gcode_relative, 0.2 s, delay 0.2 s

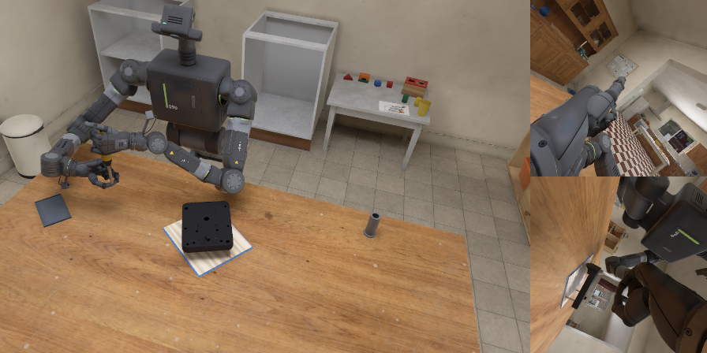R 428 -114 156, 34 92 -20, -94 35 0, 0, tips 17 40 107, 19 51 108, 7 45 62, -10 43 56, -22 42 51. L 419 -177 368, -8 -99 11, -98 6 -19, 0, tips 66 -95 79, 21 -34 65, 6 -30 59, -11 -27 54, -29 -43 71. Base. Camera 1317 625 1126, -75 -17 -65, -27 96 7

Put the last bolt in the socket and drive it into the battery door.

T1 G91 G1 X0.1 Y0.2 Z-0.6
T2 G91 G1 X0.0 Y0.0 Z0.0 A0.0 B0.0 C0.0 S0.5
